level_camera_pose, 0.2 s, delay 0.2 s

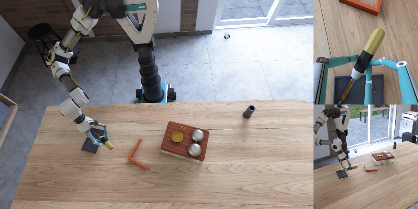R -399 999 338, 32 90 -29, -67 0 -74, 19, tips 0 -24 199, 5 11 195, -3 11 195. Base. Camera 1808, -8 86 50, 100 9 0
R400750335532590471433500426019t500500500i500500500m500500500 B500500500

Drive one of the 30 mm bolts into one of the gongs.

R399749335533589470432500427020t501533488i479479487m520478487
